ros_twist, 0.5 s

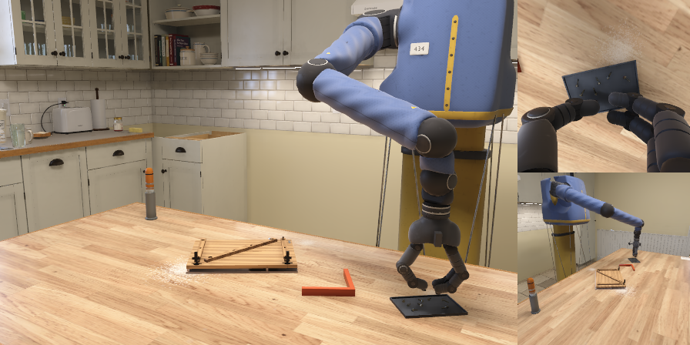R 765 155 50, -1 0 -100, -39 92 0, 12, tips 0 -18 158, 15 16 160, -15 16 160. Base. Camera 1840 362 523, -83 -52 -19, -53 85 0

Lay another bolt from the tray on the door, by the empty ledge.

twist: {linear: {x: 0.002, y: 0.077, z: -0.022}, angular: {x: 0.01, y: 0.00, z: -0.15}}
gripper: {position: 0.012}
thumb: {thumb_x: 0.000, thumb_y: 0.000, thumb_z: 0.000}
index: {index_x: 0.000, index_y: 0.000, index_z: 0.000}
middle: {middle_x: 0.000, middle_y: 0.000, middle_z: 0.000}
cmd_vel: {linear: {x: 0.000, y: 0.000}, angular: {z: 0.000}}
